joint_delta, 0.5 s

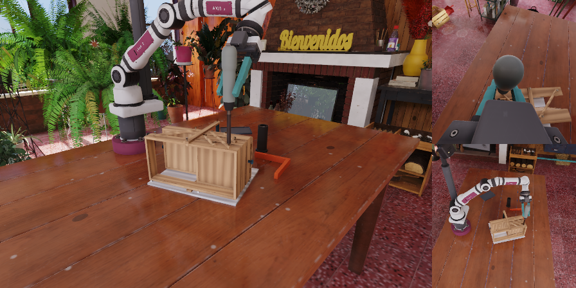R joints -16 46 48 -73 105 61, 540 -8 296, 17 -62 -77, -97 -26 0, 29. Camera 954 -446 395, -67 65 -36, 69 72 -1

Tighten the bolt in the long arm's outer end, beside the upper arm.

R500501506504493507471
